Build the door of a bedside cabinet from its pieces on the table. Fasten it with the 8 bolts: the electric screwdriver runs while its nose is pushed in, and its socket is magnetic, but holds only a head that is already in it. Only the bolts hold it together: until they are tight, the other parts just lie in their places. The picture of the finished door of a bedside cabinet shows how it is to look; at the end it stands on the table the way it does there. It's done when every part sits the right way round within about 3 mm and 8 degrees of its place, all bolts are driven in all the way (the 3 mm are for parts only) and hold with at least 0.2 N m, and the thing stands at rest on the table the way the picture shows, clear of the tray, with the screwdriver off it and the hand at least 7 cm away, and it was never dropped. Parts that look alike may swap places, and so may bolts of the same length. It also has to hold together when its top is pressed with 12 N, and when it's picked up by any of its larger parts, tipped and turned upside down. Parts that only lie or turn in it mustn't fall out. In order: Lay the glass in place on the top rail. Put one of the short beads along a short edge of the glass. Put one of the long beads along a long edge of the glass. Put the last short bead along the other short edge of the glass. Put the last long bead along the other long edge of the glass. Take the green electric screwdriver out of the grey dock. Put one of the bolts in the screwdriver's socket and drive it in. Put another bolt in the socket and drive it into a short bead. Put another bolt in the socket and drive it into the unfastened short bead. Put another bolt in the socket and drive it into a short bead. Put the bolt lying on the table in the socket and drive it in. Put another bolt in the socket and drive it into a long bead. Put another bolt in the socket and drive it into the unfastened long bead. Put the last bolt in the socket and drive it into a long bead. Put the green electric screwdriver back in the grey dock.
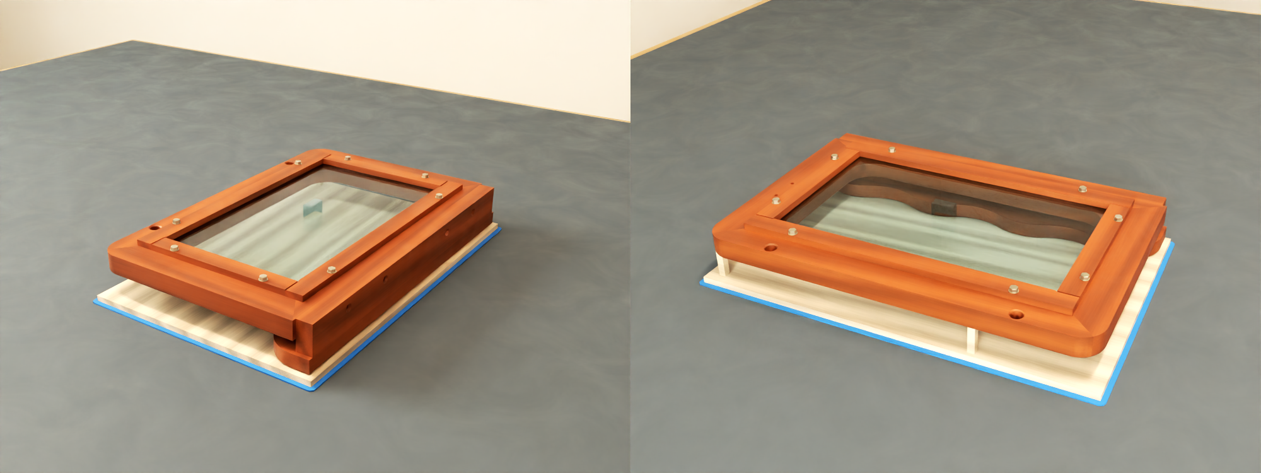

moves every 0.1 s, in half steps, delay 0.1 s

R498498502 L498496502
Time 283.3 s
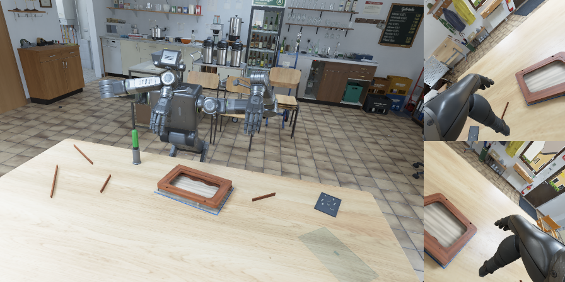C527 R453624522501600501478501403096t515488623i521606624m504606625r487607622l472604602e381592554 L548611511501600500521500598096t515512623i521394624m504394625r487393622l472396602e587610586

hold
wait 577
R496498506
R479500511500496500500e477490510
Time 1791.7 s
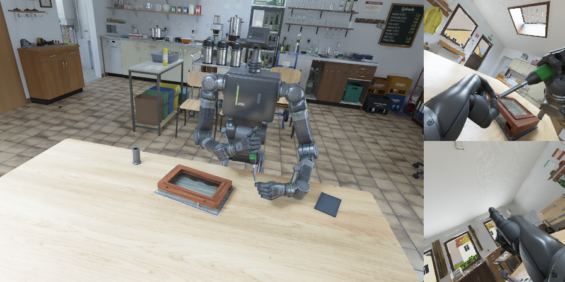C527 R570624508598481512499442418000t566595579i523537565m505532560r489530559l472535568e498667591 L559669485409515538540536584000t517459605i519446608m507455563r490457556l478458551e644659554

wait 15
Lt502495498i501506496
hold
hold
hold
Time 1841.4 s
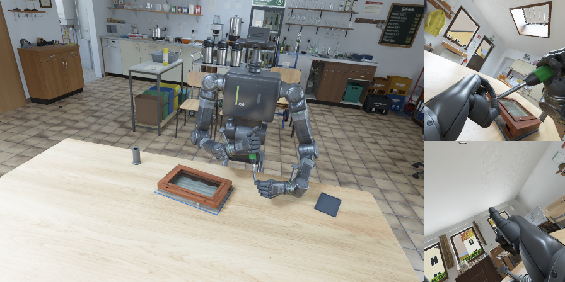C527 R569625509597485519507441419000t566595579i523537565m505532560r489530559l472535568e494666588 L559668485407515534538536586000t519459606i520447607m507455563r490457556l478458551e645659556

hold
hold
hold
hold
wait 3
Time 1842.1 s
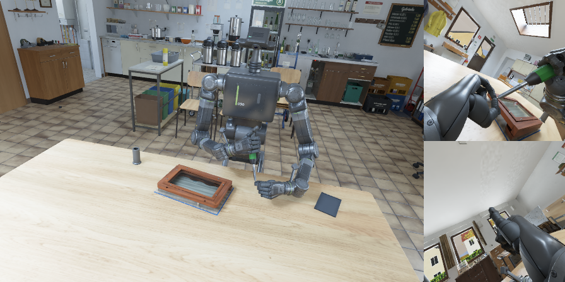C527 R570625509597485519507441419000t566595579i523537565m505532560r489530559l472535568e494666588 L559669485407516534537535586000t519459606i520447607m507455563r490457556l478458551e645659556

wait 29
Lt499495497
hold
hold
hold
hold
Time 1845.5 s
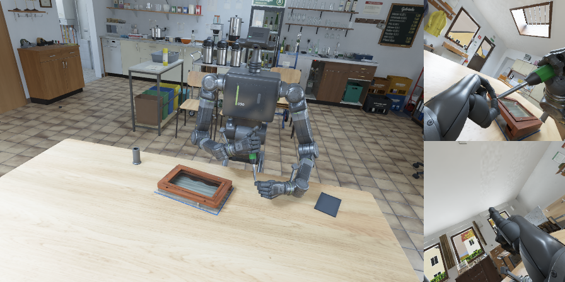C527 R570625509597485519507441419000t566595579i523537565m505532560r489530559l472535568e494666588 L559669485407516534537535586000t518459606i520447607m507455563r490457556l478458551e645659556

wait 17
Lt501495497
hold
hold
hold
hold
hold
hold
hold
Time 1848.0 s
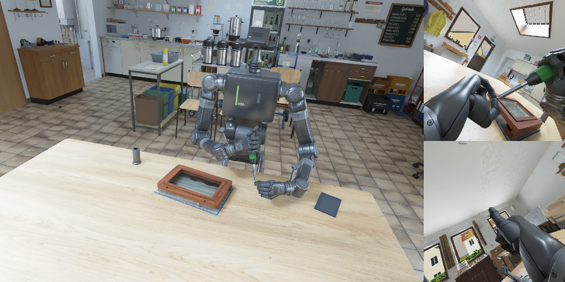C527 R570625509597485519507441419000t566595579i523537565m505532560r489530559l472535568e494666588 L559669484407515534537535586000t519459606i520447607m507455563r490457556l478458551e645659556

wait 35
L498500500t500496498i500504498
Lt500498499i500502499
Lt500501500i500499500
hold
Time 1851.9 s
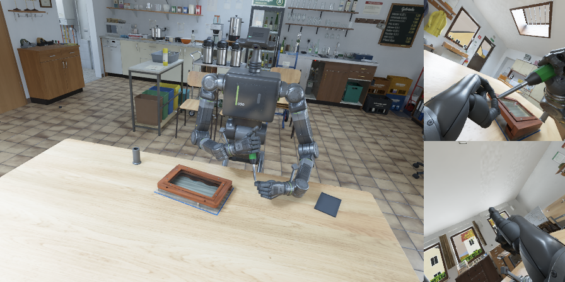C527 R569625509597485519507441419000t566595579i523537565m505532560r489530559l472535568e494666588 L559669484407516534537535586000t519460606i520447607m507455563r490457556l478458551e645659556

Lt500502500i500498500
Lt500503500i500497500
Lt500507502i500494500m500500501r500500501l500500501
Lt499505500i499494500m500501505r500500503l501502503
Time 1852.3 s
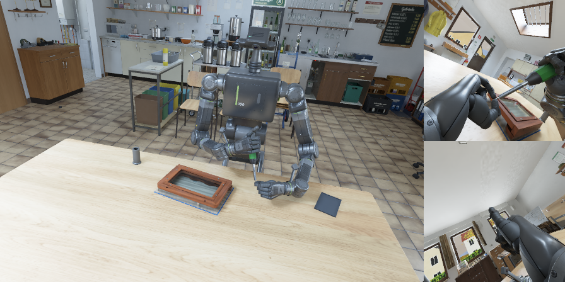C527 R570625509597485519507441419000t566595579i523537565m505532560r489530559l472535568e494666588 L559669484407515534537535586000t519463606i520443607m507455563r490457556l478458551e645659556

Lt499504500m500502507r500501503l501503504
Lm500502508r500502507l501502505
Lm499500506l500501504
Li499500500m499500504r500500504l500500503
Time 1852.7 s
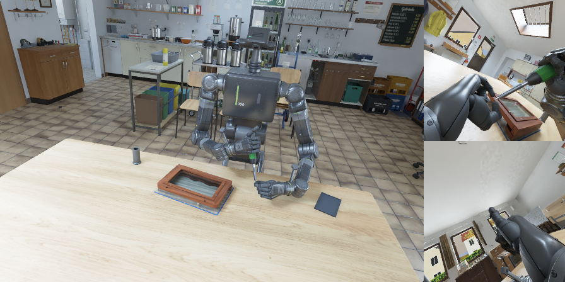C527 R570625509597485519507441419000t566595579i523537565m505532560r489530559l472535568e494666588 L559669484407515534537535586004t518467606i519439607m506457572r490460564l478461557e645659556

L502498500r500500502
R496486504 L514496495500502496500m500500502r500500502l501500502
R487474507500500502500 L529492490499502492500
R468476494506500506500 L539486487495502484500
